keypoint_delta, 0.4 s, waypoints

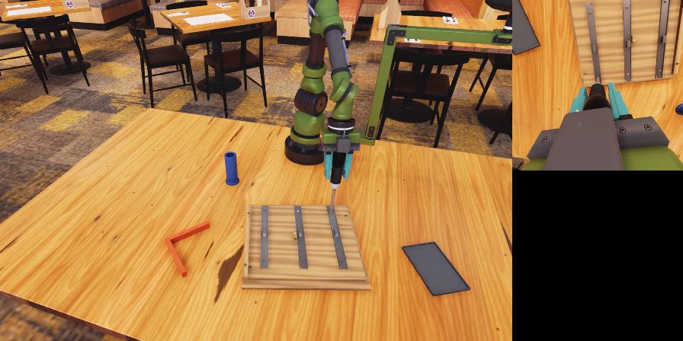R 205 559 717, 0 98 -21, -100 -1 -4, 39. Camera 720, -1 60 80, 100 2 0

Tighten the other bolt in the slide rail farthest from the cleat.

R500505501489499498508499499
